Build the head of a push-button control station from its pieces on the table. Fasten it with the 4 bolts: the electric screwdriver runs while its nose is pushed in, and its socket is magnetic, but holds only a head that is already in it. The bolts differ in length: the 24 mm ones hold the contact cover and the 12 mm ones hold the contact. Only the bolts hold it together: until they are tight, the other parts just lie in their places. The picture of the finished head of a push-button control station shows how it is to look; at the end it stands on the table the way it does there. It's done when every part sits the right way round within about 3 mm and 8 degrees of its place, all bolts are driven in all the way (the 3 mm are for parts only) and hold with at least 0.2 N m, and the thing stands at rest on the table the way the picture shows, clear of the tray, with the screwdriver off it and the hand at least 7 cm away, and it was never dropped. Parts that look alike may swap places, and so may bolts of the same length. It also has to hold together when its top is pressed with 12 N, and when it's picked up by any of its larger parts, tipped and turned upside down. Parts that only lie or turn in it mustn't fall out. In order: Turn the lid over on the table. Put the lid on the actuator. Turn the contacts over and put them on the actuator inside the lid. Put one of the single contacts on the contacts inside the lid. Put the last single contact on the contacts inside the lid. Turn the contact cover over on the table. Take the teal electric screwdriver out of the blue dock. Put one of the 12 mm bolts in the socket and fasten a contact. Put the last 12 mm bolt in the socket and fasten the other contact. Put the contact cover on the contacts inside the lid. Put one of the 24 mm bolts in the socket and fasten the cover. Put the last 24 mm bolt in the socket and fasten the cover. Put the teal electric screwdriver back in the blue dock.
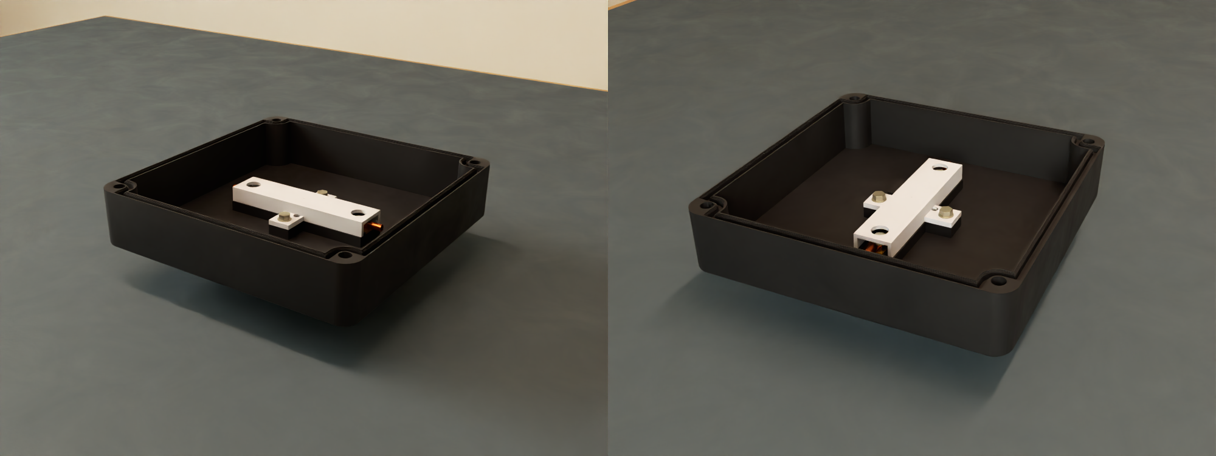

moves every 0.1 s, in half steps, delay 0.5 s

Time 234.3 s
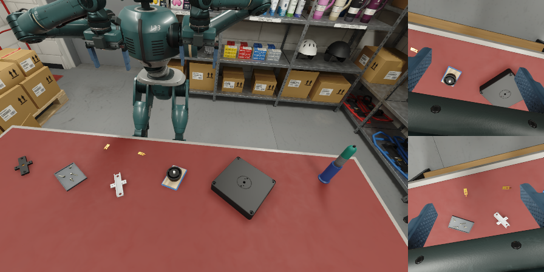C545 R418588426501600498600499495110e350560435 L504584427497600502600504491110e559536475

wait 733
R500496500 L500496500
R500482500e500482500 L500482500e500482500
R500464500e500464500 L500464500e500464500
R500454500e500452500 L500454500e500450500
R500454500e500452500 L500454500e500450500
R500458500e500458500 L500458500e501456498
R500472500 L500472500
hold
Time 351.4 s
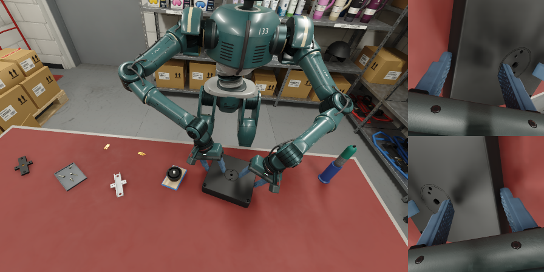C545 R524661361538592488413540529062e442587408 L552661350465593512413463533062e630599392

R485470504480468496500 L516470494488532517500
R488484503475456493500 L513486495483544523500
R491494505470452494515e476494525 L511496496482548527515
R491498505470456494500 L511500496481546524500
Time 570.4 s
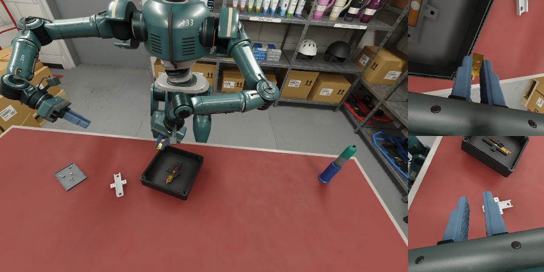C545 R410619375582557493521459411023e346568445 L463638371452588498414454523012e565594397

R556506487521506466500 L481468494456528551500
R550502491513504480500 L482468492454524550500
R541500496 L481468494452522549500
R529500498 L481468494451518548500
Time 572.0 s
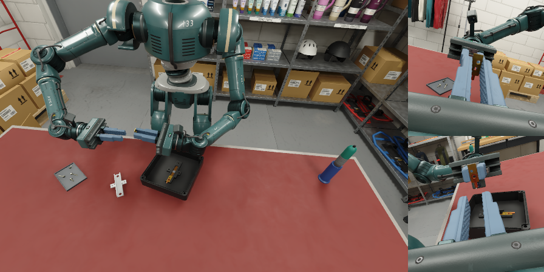C545 R439621368600502491491497400018e356586431 L448615368402481504504499600012e547629421

hold
hold
hold
hold
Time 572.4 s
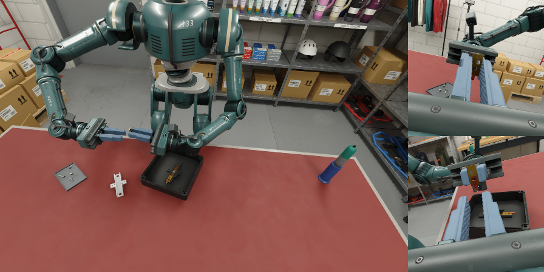C545 R439621368600502491491497400018e356586431 L445615368402480504504500600012e545629421

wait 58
R502500501500500500503
R509500500
R518502499501500498495e506498492
R523502497
R522502494
R518502495500502500500
R514502497
R513502499
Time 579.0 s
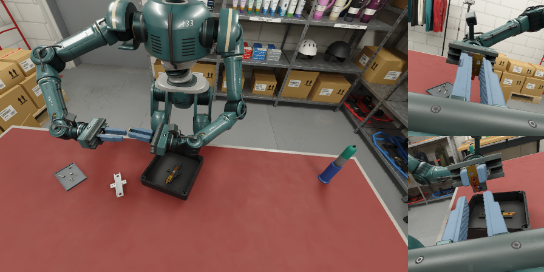C545 R440621368600502491491497400020e357586431 L445615368402480504504500600012e545629421

R512500498
R507500499
hold
hold
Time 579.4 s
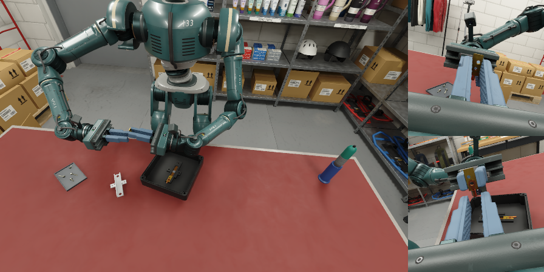C545 R444621367600502490490498400015e358587429 L445615368402480504504500600012e545629421

hold
hold
hold
hold
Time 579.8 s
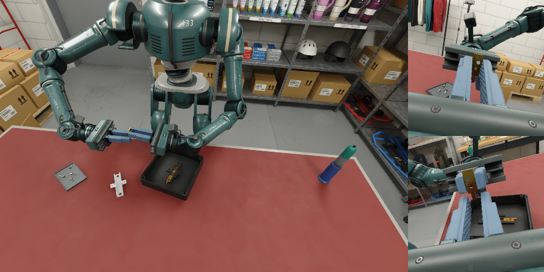C545 R446622367600502490490498401015e359587428 L445615368402480504504500600012e545629421

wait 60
R502498501
R503498499500500500485
hold
R500500500
hold
hold
hold
hold
hold
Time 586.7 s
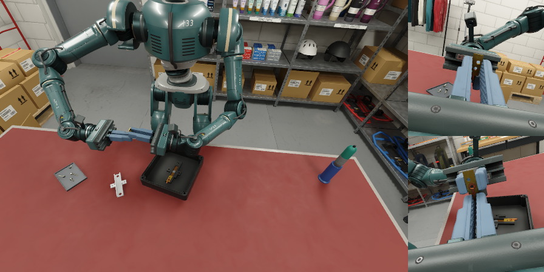C545 R446621367600502490490498400004e359587428 L445615368402480504504500600012e545629421

hold
L500500500
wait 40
L500500500500500500515
L500500500500500500514
hold
hold
hold
hold
hold
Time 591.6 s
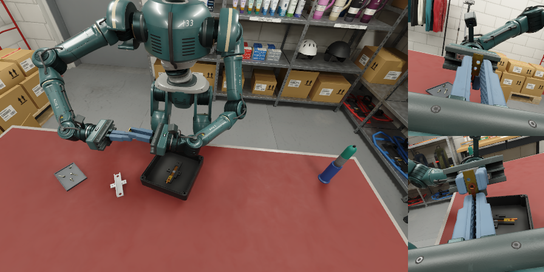C545 R446621367600502490490497401003e359587428 L445615368402480504504500600022e545629421

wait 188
R498500499 L502500501
R487500501 L511502500
R479500504502500501500 L522502499
R489502515517502512500 L540504498
R510504528534504523500 L555508498498500499500
